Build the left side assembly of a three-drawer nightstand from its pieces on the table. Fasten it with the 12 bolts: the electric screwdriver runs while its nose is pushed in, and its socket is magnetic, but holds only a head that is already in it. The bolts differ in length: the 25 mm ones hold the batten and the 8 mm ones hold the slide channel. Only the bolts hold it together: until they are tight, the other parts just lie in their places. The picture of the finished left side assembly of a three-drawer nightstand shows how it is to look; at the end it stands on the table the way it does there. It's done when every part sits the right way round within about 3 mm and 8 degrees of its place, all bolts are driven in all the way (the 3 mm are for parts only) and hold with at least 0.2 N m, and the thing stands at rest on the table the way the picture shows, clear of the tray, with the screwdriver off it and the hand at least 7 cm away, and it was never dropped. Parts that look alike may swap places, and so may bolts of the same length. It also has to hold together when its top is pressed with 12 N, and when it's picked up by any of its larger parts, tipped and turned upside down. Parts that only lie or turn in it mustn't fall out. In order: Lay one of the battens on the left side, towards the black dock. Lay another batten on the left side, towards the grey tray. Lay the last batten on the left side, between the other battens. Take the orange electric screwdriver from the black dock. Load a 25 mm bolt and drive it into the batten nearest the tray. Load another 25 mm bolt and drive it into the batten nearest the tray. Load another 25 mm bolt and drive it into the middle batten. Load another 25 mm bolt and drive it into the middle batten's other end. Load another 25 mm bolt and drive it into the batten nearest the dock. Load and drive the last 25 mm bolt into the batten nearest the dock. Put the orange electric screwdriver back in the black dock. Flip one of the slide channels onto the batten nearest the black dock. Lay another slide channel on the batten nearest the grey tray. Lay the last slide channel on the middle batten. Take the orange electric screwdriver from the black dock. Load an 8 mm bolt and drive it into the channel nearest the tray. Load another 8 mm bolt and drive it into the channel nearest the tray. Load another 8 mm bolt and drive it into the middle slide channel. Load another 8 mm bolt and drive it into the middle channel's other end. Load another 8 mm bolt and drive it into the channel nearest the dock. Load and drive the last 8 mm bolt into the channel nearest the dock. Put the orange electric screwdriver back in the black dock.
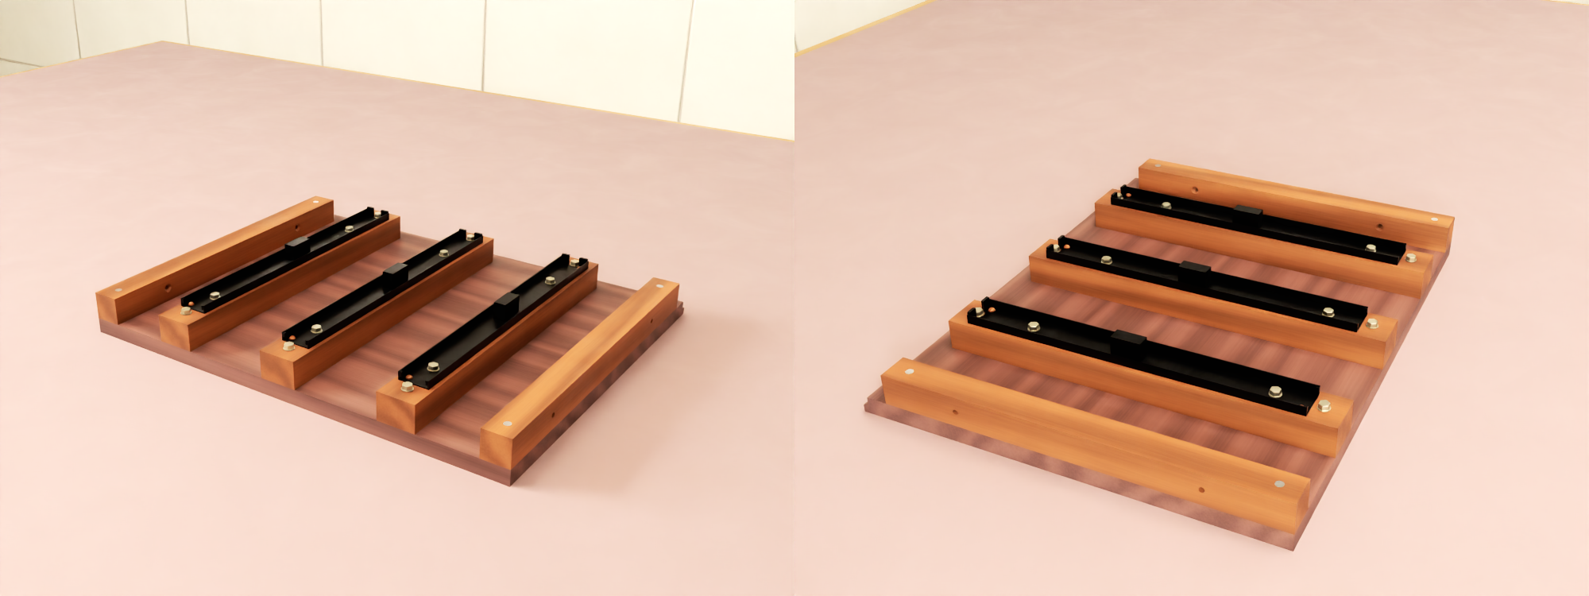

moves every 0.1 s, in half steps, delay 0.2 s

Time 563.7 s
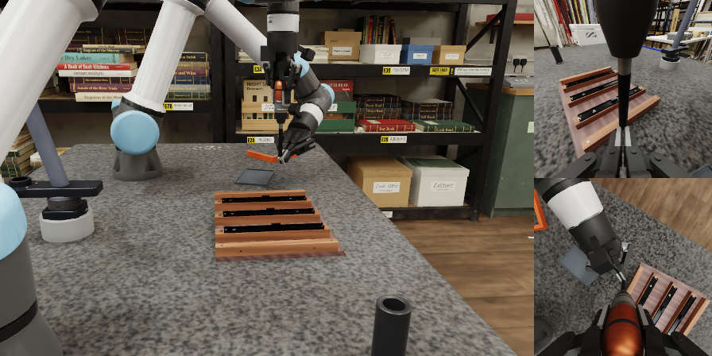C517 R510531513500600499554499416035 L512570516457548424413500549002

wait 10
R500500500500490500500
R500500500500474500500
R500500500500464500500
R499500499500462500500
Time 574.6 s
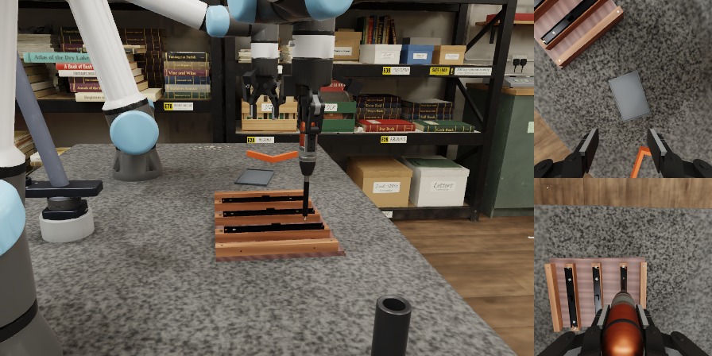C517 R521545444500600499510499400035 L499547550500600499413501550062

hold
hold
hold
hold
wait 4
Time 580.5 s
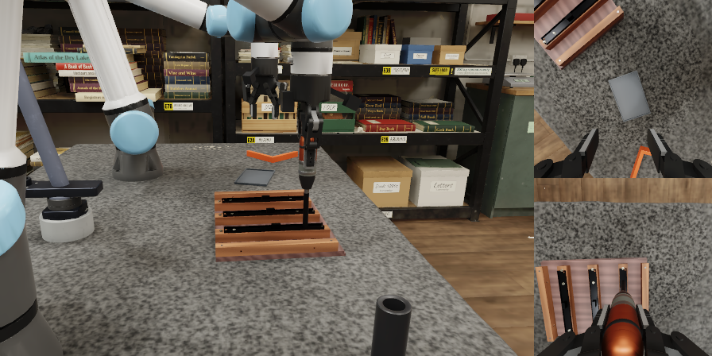C517 R521551444501600499509499400035 L499547550500600499413501550062

hold
hold
hold
R497510500
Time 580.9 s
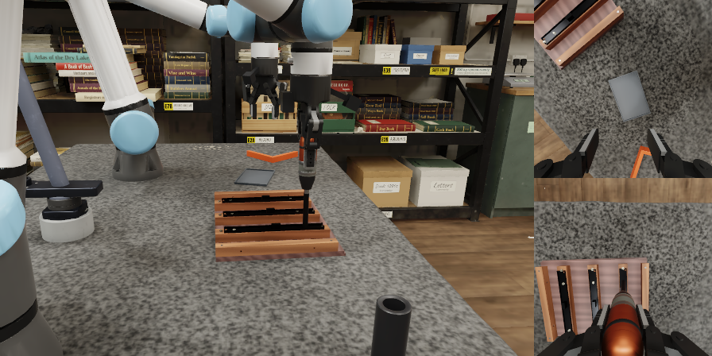C517 R521552444501600499509499400035 L499547550500600499413501550062

hold
hold
R499510499
hold
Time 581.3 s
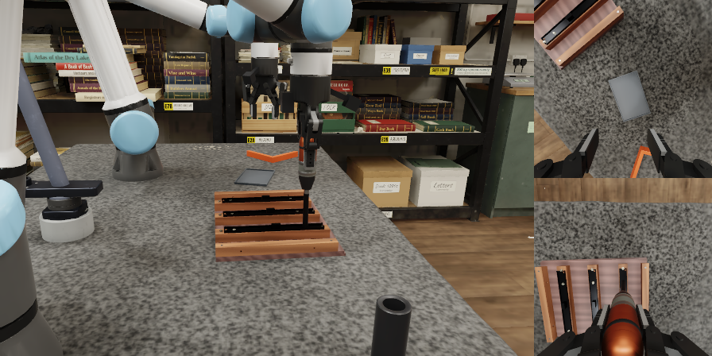C517 R520552444501600499509499400035 L499547550500600499413501550062

hold
hold
hold
hold
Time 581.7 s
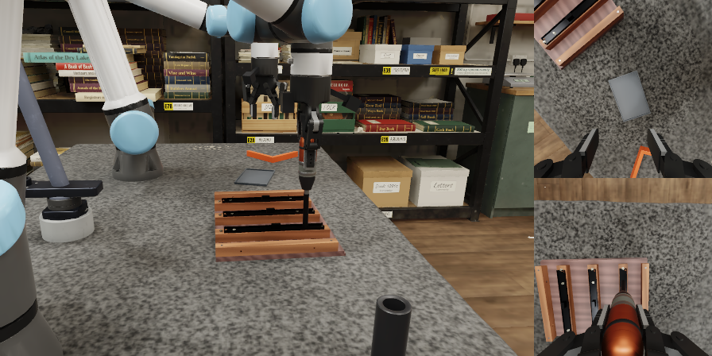C517 R521552444501600499510499400035 L499547550500600499413501550062

hold
hold
hold
hold
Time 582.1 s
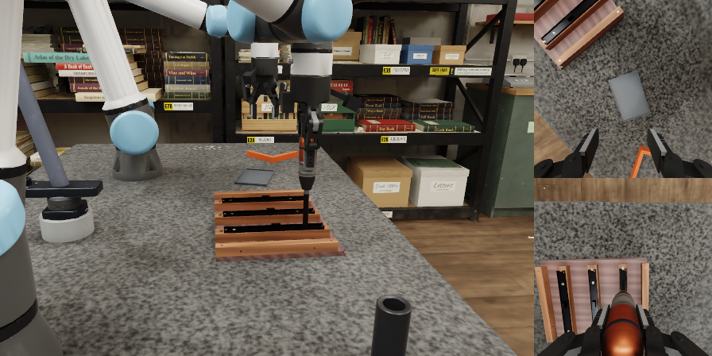C517 R521552444501600499509499400035 L499547550500600499413501550062

hold
hold
hold
hold
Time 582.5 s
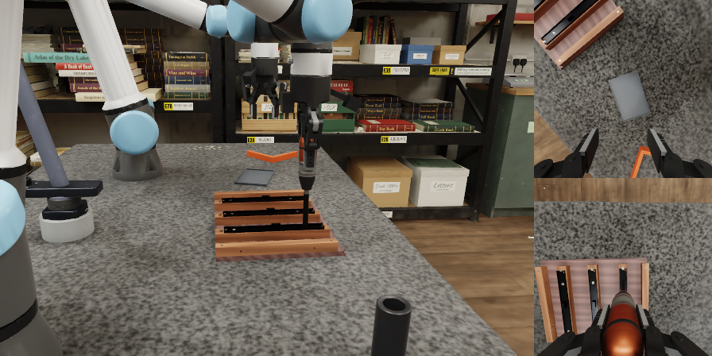C517 R521552444501600499509499400035 L499547550500600499413501550062

R499508499500498500500
R500502500500494500500
R501490501499492501500
R501472501
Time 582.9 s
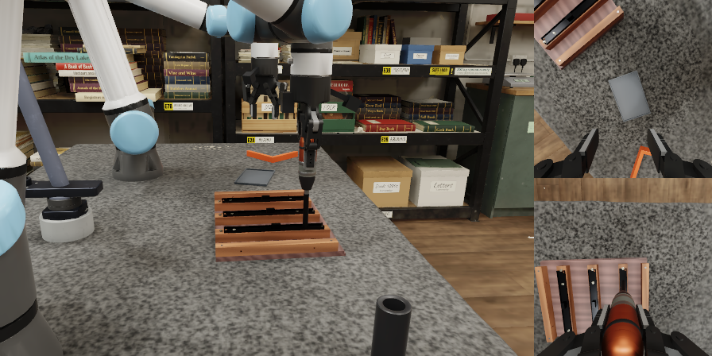C517 R521552444501600499510499400035 L499547550500600499413501550062

R500460500
R500466500
hold
R500498500
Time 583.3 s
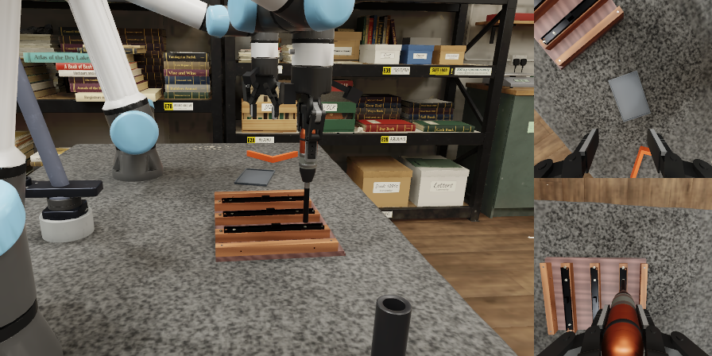C517 R521546444500600499513499401035 L499547550500600499413501550062

hold
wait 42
R501490499
R500480494
R503466479
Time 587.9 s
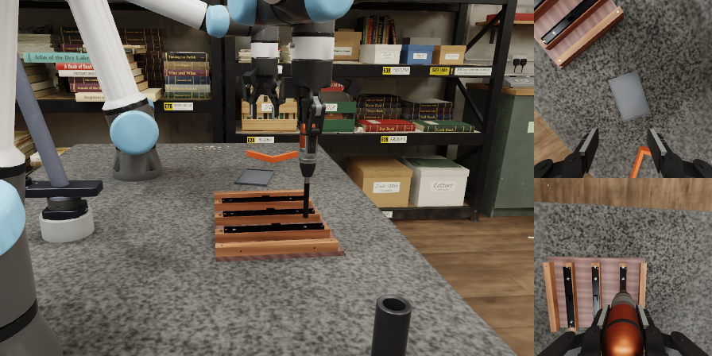C517 R521545444500600499513499401035 L499547550500600499413501550062

R508456456
R513448439
R512444427
R513450417500502500500
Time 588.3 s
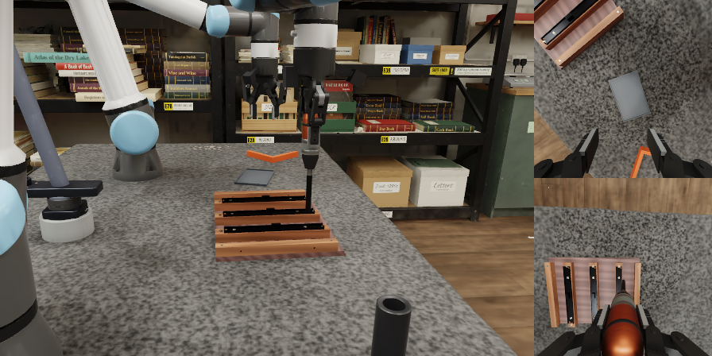C517 R522539439500600499513499401035 L499547550500600499413501550062

R514460410
R515476406
R517484404497502500500
R518488403
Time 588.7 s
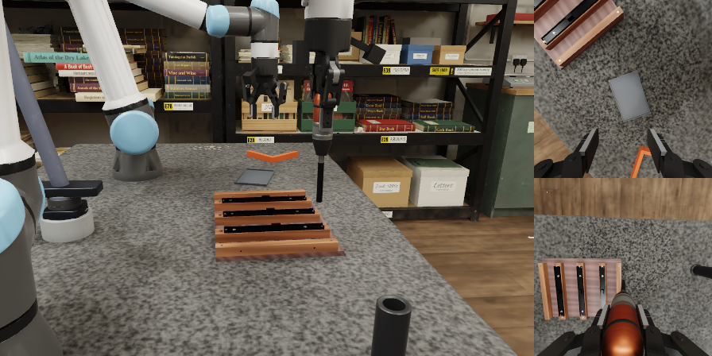C517 R525529422500600500512500401035 L499547550500600499413501550062

R517490402
R517490402499502501500
R515490403
R515490403
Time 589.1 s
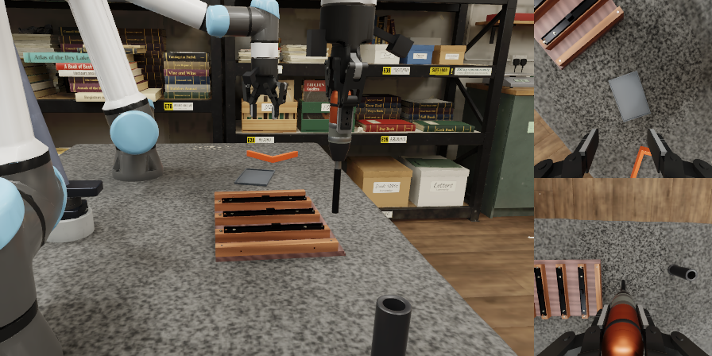C517 R528526403500600500512500401035 L499547550500600499413501550062

R515490403
R517488402499502499500
R517490402
R517490404
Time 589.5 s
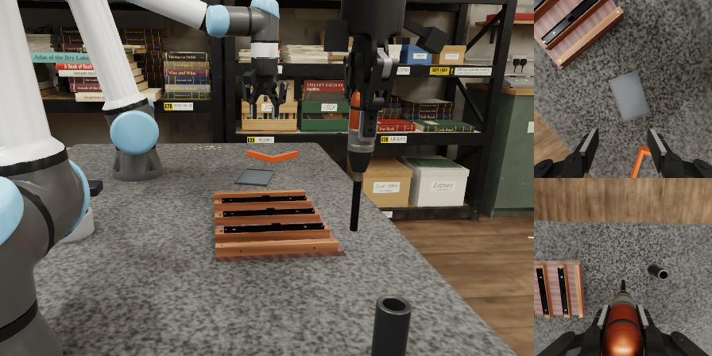C517 R532524380500600500511500401035 L499547550500600499413501550062

R517490407499502501500
R513498423
R510510441
R506518467
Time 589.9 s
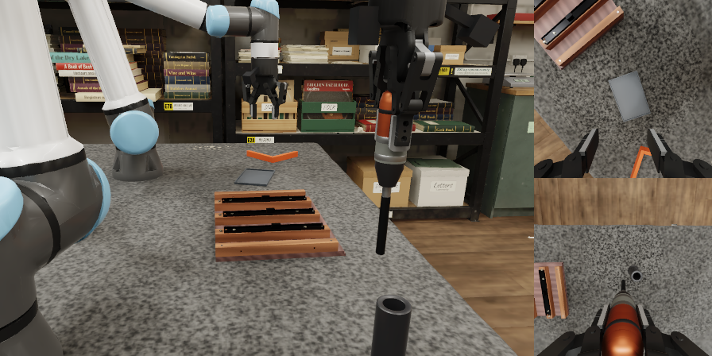C517 R535522359500600500509500400035 L499547550500600499413501550062

R504520487
R501512499
hold
hold
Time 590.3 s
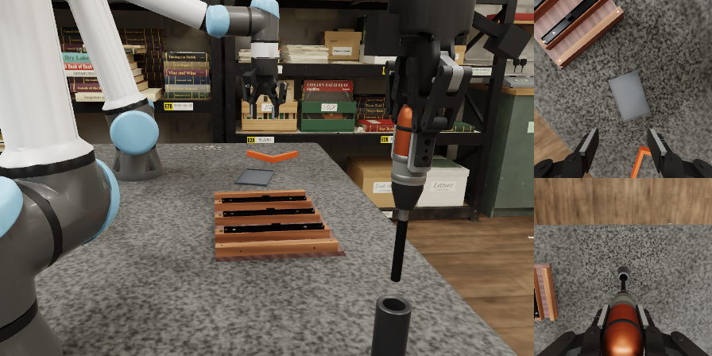C517 R537525351499600500509500400035 L499547550500600499413501550062

hold
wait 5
R500500500
R500508500
R500520500
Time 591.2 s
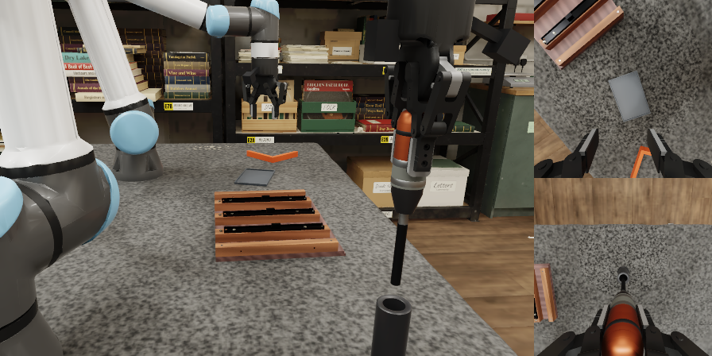C517 R537526351499600500509500400035 L499547550500600499413501550062

R501536501
R501550501
R500564500
R500570500
